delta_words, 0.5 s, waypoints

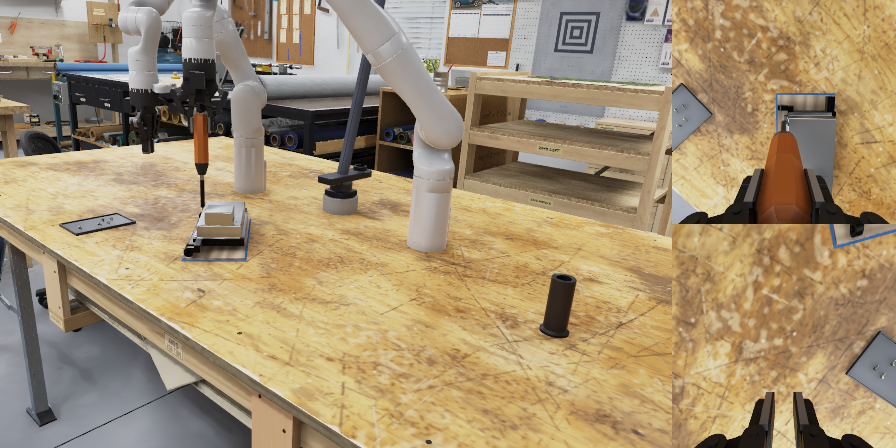R -494 272 1467, 1 100 0, -14 0 -99, 15. L -313 186 1310, 0 100 0, 99 0 11, 32. Camera 1203, 1 31 95, 100 -5 0

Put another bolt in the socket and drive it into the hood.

R right 0 L right 3 close 32
